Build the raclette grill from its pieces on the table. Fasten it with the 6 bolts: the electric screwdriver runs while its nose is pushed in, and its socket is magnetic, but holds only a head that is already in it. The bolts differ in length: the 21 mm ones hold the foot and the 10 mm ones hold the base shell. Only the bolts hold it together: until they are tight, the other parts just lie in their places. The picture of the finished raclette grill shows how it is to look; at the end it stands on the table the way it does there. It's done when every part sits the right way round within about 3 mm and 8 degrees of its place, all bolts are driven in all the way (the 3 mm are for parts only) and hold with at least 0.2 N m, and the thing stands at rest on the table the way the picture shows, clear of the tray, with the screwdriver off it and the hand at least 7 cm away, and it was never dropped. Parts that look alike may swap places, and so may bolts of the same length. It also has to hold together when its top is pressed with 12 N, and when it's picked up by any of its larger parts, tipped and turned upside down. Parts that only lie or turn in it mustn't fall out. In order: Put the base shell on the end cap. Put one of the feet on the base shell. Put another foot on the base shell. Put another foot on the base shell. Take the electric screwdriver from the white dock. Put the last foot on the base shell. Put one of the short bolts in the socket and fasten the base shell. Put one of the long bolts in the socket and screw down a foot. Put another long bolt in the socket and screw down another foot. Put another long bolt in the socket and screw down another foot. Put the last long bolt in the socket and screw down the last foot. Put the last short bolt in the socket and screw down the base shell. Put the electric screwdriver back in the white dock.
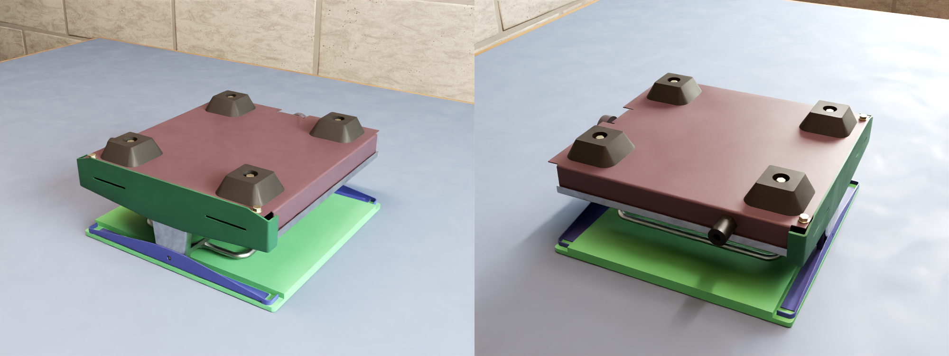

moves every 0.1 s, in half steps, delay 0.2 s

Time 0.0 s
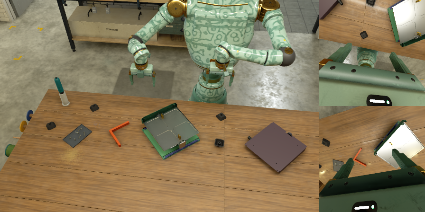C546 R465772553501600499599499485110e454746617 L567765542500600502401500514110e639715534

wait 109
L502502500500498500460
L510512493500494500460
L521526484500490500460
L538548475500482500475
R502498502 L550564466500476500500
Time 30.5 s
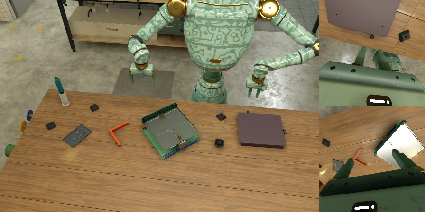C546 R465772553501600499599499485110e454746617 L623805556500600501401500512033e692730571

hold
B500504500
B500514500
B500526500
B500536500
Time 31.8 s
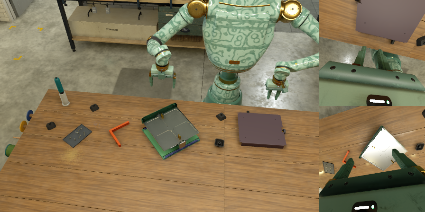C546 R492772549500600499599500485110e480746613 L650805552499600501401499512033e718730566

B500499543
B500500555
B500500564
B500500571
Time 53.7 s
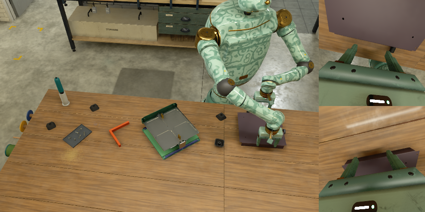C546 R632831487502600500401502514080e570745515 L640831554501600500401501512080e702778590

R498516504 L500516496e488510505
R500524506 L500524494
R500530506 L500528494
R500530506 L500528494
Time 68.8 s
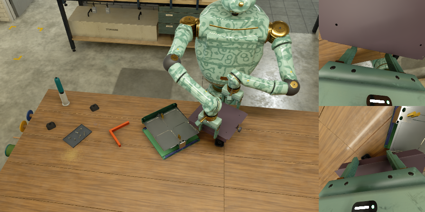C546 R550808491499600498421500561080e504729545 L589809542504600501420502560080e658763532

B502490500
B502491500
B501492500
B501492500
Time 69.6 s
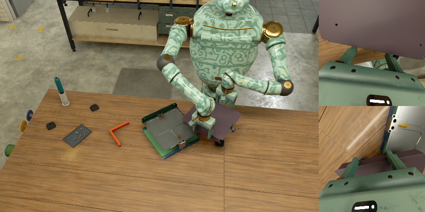C546 R542808491499600498421500561080e496729545 L581809542504600501420502560080e650763532

hold
hold
B500499500
B501498500
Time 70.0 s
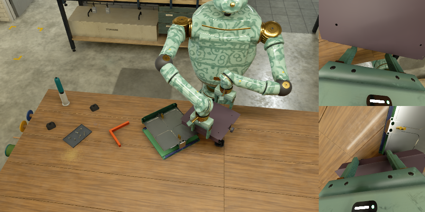C546 R540808491499600498421501561080e495729545 L579809542504600501420502560080e648763532

B501497500
B501496500
B501495500
B501494500
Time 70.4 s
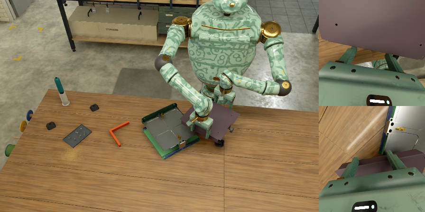C546 R539808491499600498421500561080e494729545 L578809542504600501420502560080e647763532

B501493500
B501492500
B502491500
B502490500
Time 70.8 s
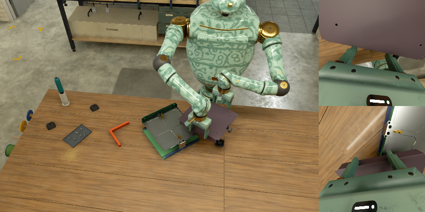C546 R537808491499600498421500561080e491729545 L576809542504600501420502560080e645763532

B502490500
R513498513 B502490500
B502490500
B502489500
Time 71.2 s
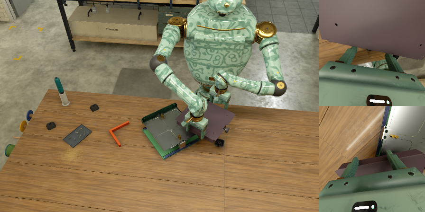C546 R533808491499600498421500561080e487729545 L572809542504600501420502560080e641763531

B502489500
B502490500
B502491499
B501491500
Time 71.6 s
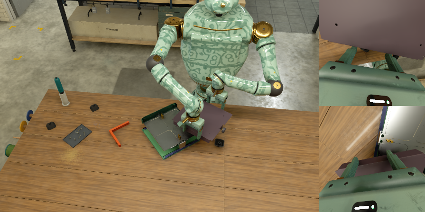C546 R528808491499600498421500561080e482729545 L567809542504600501420502560080e636763531

B501491500
B501492500
B501494500
B501495500
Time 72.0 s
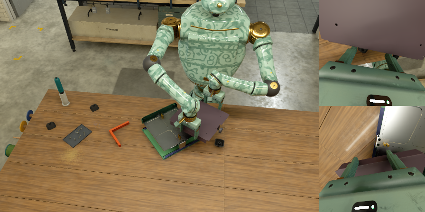C546 R524808491499600498421500561080e479729545 L563809542504600501420502561080e632763531

B501496500
B501497500
hold
B500499500
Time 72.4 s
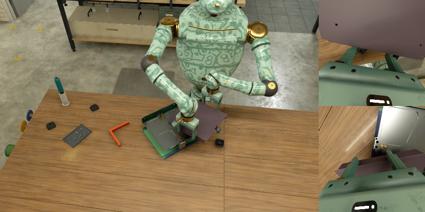C546 R522808491499600498421500561080e476729545 L561809542504600501420502561080e630763531

B500497500
B501495500
B502493500
B502492500
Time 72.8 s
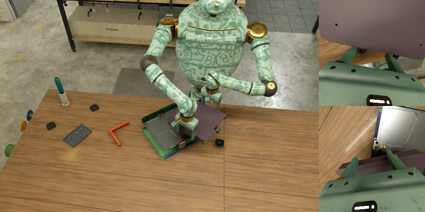C546 R521808491499600498421500561080e475729545 L560809542504600501420502561080e629763531

B501491500
B501492500
L493492492 B501493500
B501495500
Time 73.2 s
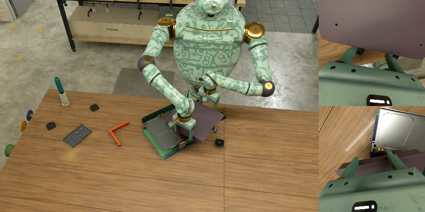C546 R517808491499600498421500561080e472729545 L557809541504600501420502561080e626763531

hold
hold
hold
hold
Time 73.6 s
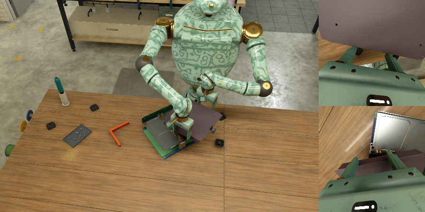C546 R515808491499600498421501561080e470729545 L554809542504600501420502560080e623763531

hold
hold
hold
hold
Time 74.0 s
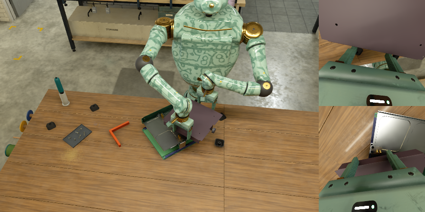C546 R515808491499600498421500561080e470729545 L554809542504600501420502560080e623763531

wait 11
R499496512502506496500 L485494487496504504500
R481494513502512496500 L475492482496510504500
R455494515502518498500 L458492475496516504500
R433492519504524498500 L443490466496522506500
R421490522504528500500 L435490461496528506500
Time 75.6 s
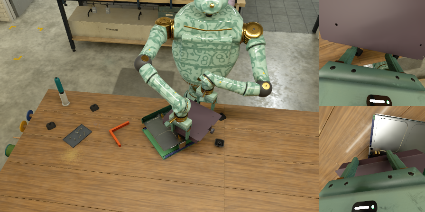C546 R512808491499600498423501564080e467729546 L553809541503600501422502563080e622763531

R418488524502530500500 L431490459496528506500
R418488524502530500500 L431488459497528508500e443510510
R420490524504528498500 L433486459495528508500
R442502522504522498500 L445498466494522506500
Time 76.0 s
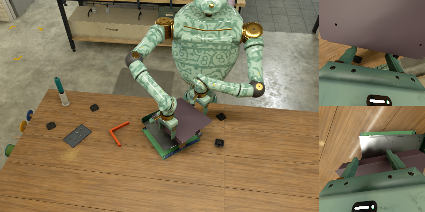C546 R493806493496600497436500576080e455727552 L542809534502600501435500576081e612764531

R465518519502516498500 L460514477494514506500
R493522513 L477520486
R509516509 L487514491496500504500
R515510509 L492504495
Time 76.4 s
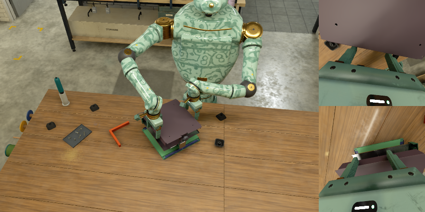C546 R477807495495600498449499586080e447727558 L532811528499600500448499586080e604767534

hold
hold
L492492497
hold
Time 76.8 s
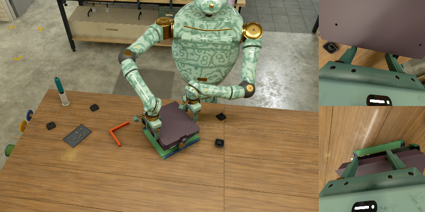C546 R476810495495600498450499586080e447729558 L531814528499600500449499586080e603769536

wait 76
R515504513504500496500 L490496501498498502500
R515512515506500494500 L490502505498498500500
R515520515 L490510505
R515526513504500494500 L490518501
R517524511 L492518499e493518515
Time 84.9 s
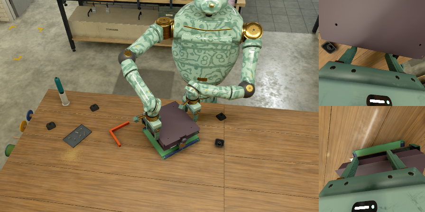C546 R476811496496600498449499586080e447730558 L531815529500600501449499586080e603769536

R519516511 L492510497
R519508511 L492502497
hold
hold
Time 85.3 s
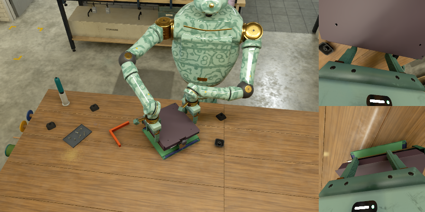C546 R476817496496600498449499586080e447733558 L531820529500600501448500586080e602772538

hold
R517498511504500496500
hold
hold
hold
R519496509
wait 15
R517498511
R517500511
R519502509 L490494497498498502500
R519504509 L492496497
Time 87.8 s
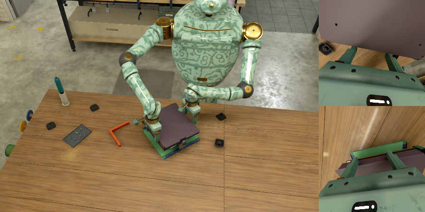C546 R476817496496600498449499586080e447733558 L531820529500600501448500586080e602773539

R521506510 L492498499496498502500
R521504512504500494500 L494498500
R521504512 L494494500498500500500
R521504512505502492500 L494492498
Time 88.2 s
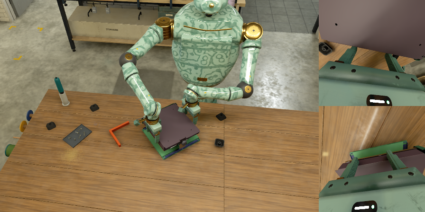C546 R476818496496600498449499586080e448734558 L531821529501600501448500585080e602773539

R519506511 L492492497500500500500
R517506511505500492500 L490492497500500500500
R517506509 L490492499498498500500
R515504511503500492500 L488492499
